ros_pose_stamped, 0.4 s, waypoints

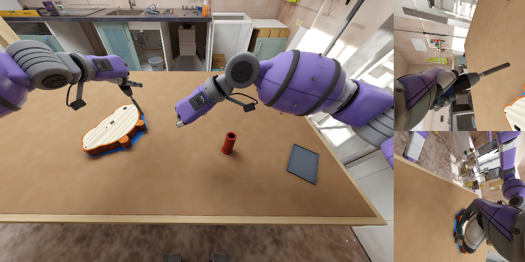R 489 35 936, 48 29 -83, -60 80 -6, 0, tips 17 39 107, 19 51 108, 7 45 63, -10 44 56. L 633 269 1002, 71 29 -64, -47 88 -12, 0, tips 64 -97 79, 21 -30 74, 5 -28 62, -11 -27 54. Base. Head 0 50. Camera 181 0 1248, 64 0 -77, 0 -100 0
right_pose: {position: {x: 0.4888, y: 0.0346, z: 0.9361}, orientation: {x: -0.311, y: 0.904, z: 0.063, w: 0.285}}
right_gripper: {position: 0.0000}
right_thumb: {thumb_x: 0.0173, thumb_y: 0.0394, thumb_z: 0.1065}
right_index: {index_x: 0.0192, index_y: 0.0514, index_z: 0.1083}
right_middle: {middle_x: 0.0067, middle_y: 0.0449, middle_z: 0.0627}
right_ring: {ring_x: -0.0100, ring_y: 0.0436, ring_z: 0.0555}
left_pose: {position: {x: 0.6326, y: 0.2692, z: 1.0019}, orientation: {x: -0.245, y: 0.872, z: 0.047, w: 0.421}}
left_gripper: {position: 0.0000}
left_thumb: {thumb_x: 0.0640, thumb_y: -0.0967, thumb_z: 0.0789}
left_index: {index_x: 0.0208, index_y: -0.0296, index_z: 0.0742}
left_middle: {middle_x: 0.0052, middle_y: -0.0276, middle_z: 0.0616}
left_ring: {ring_x: -0.0110, ring_y: -0.0267, ring_z: 0.0536}
base: {forward: 0.0000, left: 0.0000, turn_left: 0.000}
head: {pan: 0.000, tilt: 0.871}

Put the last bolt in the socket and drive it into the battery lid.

right_pose: {position: {x: 0.4886, y: 0.0346, z: 0.9356}, orientation: {x: -0.311, y: 0.905, z: 0.064, w: 0.285}}
right_thumb: {thumb_x: 0.0194, thumb_y: 0.0550, thumb_z: 0.0965}
right_index: {index_x: 0.0221, index_y: 0.0366, index_z: 0.0970}
right_middle: {middle_x: 0.0067, middle_y: 0.0449, middle_z: 0.0626}
left_pose: {position: {x: 0.6523, y: 0.1341, z: 1.0239}, orientation: {x: -0.150, y: 0.926, z: -0.137, w: 0.318}}
left_gripper: {position: 0.0004}
left_thumb: {thumb_x: 0.0640, thumb_y: -0.0962, thumb_z: 0.0794}
left_index: {index_x: 0.0212, index_y: -0.0313, index_z: 0.0674}
left_middle: {middle_x: 0.0053, middle_y: -0.0311, middle_z: 0.0583}
left_ring: {ring_x: -0.0112, ring_y: -0.0300, ring_z: 0.0505}
base: {forward: 0.0000, left: -0.0002, turn_left: 0.000}
